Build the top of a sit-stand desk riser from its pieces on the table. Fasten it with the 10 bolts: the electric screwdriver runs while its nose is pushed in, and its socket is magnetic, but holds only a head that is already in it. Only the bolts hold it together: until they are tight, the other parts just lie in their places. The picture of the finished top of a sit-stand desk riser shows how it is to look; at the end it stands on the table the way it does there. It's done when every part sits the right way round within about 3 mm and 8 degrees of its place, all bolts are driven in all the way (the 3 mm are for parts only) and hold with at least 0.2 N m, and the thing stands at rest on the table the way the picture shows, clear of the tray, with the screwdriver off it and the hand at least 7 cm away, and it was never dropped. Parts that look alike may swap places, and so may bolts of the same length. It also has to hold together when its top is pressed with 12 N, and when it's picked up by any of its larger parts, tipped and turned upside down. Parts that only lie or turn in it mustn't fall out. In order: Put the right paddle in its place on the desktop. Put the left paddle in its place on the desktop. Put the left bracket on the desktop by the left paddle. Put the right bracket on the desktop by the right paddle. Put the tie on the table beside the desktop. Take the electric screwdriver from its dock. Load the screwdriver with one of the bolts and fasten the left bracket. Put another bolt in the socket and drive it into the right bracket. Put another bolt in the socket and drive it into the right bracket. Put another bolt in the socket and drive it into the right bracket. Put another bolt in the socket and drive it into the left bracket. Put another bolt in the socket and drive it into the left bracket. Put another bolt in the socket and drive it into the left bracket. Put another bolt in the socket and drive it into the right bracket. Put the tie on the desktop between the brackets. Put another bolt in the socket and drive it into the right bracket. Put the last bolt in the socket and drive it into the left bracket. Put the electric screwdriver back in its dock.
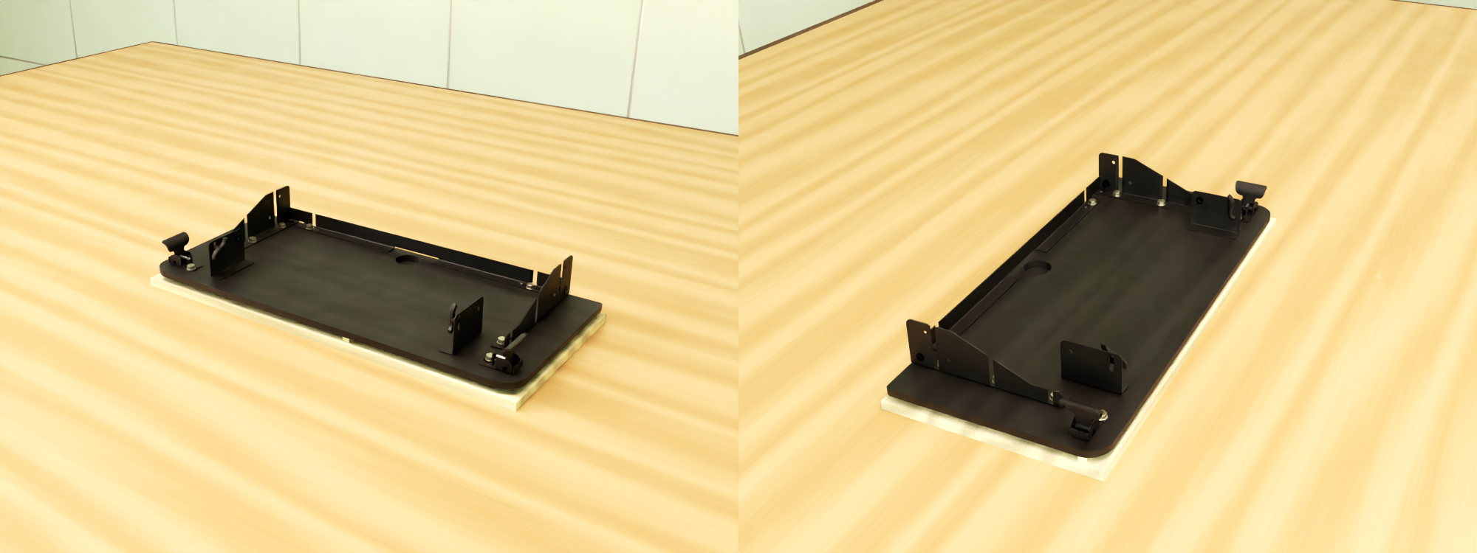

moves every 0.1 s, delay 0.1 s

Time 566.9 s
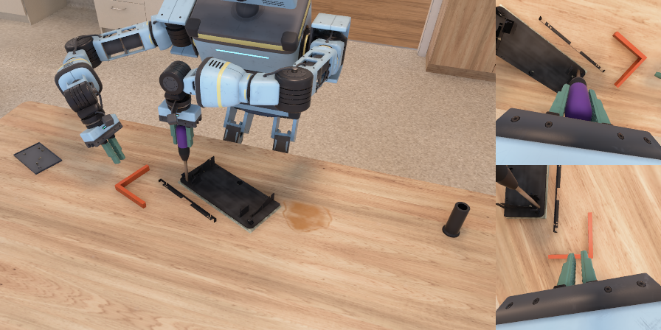C540 R407710500538590481454501411012e365663585 L455695503500600500404500529034e531639489

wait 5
L500501500
L500501501
L500501500
L500501499
hold
L501501499
L501501500
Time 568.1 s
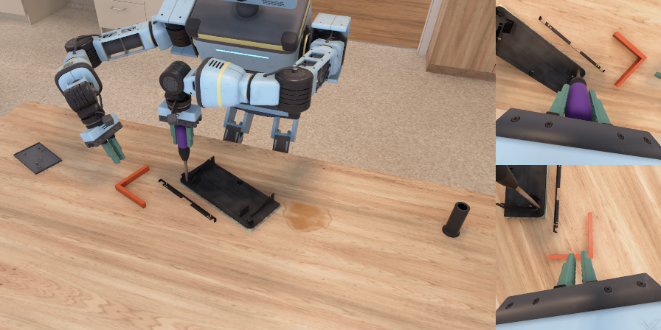C540 R407710500538590481454501411012e365663585 L455695503500600500404500529034e531639489

hold
L500501501
hold
L499501501
L499501500
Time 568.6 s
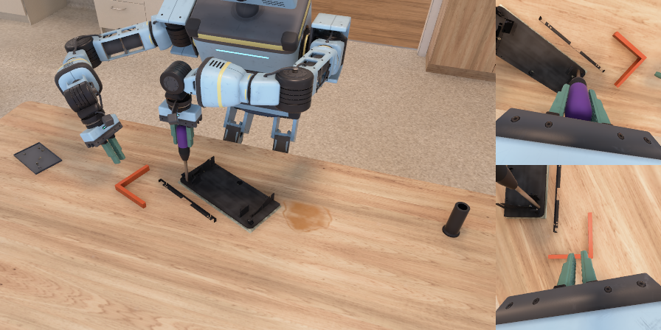C540 R407710500538590482454501411012e365663585 L456695504500600500404500529034e531639489

L499501499
L499501499
hold
L500501500
hold
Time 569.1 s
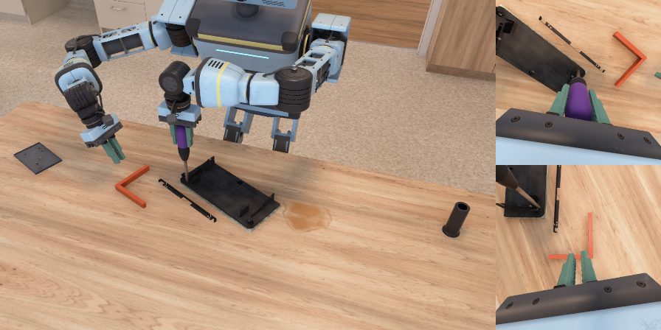C540 R407710500538590481454501411012e365663585 L455695503500600500404500529034e531639489

L500501500
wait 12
L500501499
hold
hold
L501501500
L501501501
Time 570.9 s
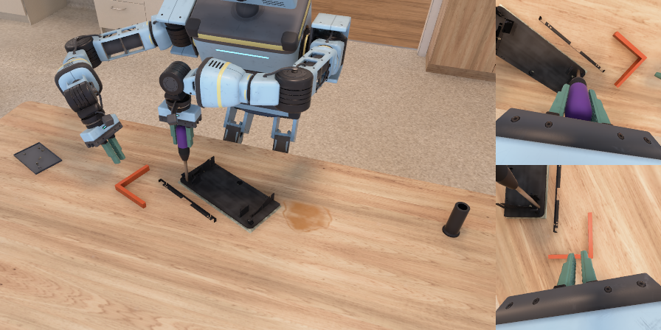C540 R407710500538590481454501411012e365663585 L455695503500600500404500529034e531639489

L500501502
hold
L499501501
L499501500
L499501499
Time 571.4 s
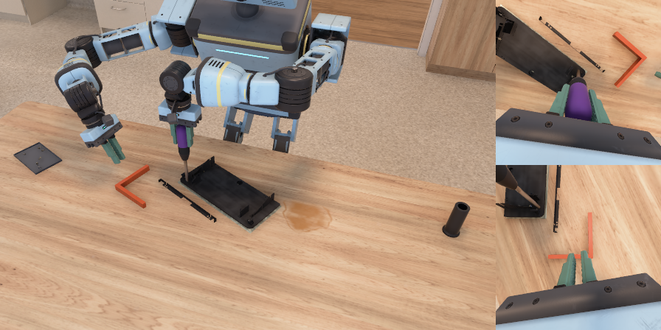C540 R407710500538590482454501411012e365663585 L455695504500600499404500529034e531639489

hold
hold
L500501500
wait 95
R501501500500500500506
R508503502497503497500
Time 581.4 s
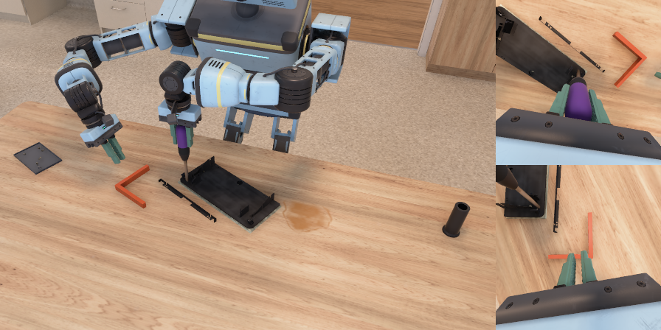C540 R407710500538590481454501411012e365663585 L455695503500600500404500529034e531639489

R516506505495506495524
R521509507493508493500
R525511508491509491540
R525511508491509491540
R525510507492509491540
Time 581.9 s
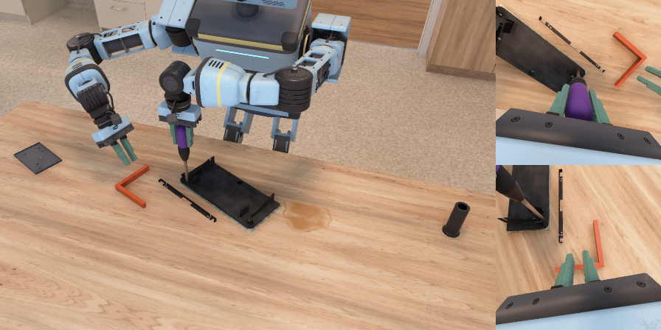C540 R415714503544584468444497417024e364665593 L455695503500600500404500529034e531639489

R525510507492509490540
R526510507491508490540
R527511508491509489532
R529512508490510488500
R530511508490509488500
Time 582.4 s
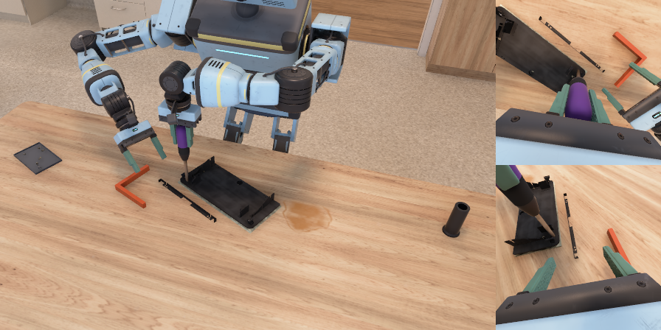C540 R430719507551568447430497428096e364667602 L455695503500600500404500529034e531639489

R529509507491508488500
R523507501494505491500
R516504494497502495500
R511502489 L500501500
R509503488
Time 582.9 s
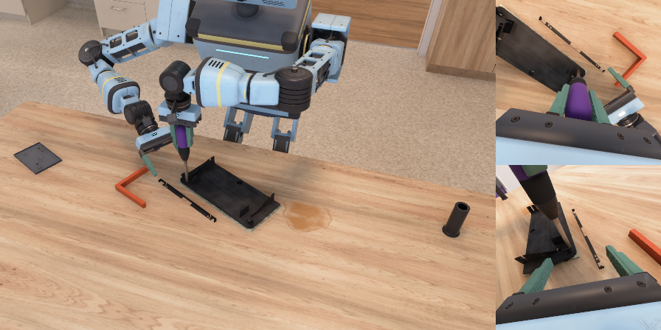C540 R443724509555550433422501437100e367678605 L455695504500600500404500529034e531639489

R508503488
R508502489e504509487
R506501492
hold
hold
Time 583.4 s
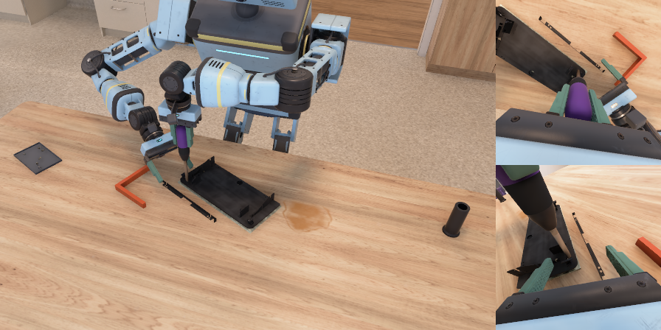C540 R448725503555550433422501437100e370684599 L455695503500600500404500529034e531639489

hold
hold
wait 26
R499502498
R498504495
R498505494
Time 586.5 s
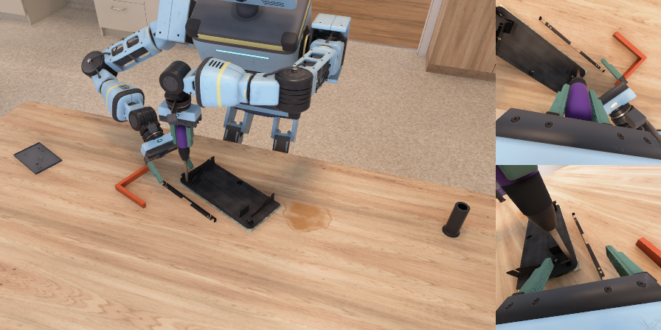C540 R448725503554550433422501437100e370684598 L455695503500600500404500529034e531639489

R498504494
R498503495
R498502496
R499501498
R499500499
